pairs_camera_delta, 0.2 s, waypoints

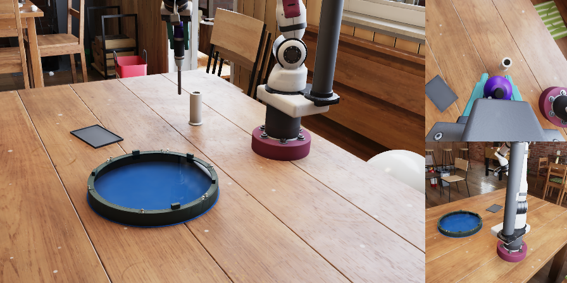R -96 -281 1382, 1 62 79, 100 5 -5, 30. Camera 585, 3 -91 -41

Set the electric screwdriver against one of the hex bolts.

position x=-26 y=+25 z=-37 rotation rx=+0.2 ry=-5.1 rz=-1.7 grip=-30
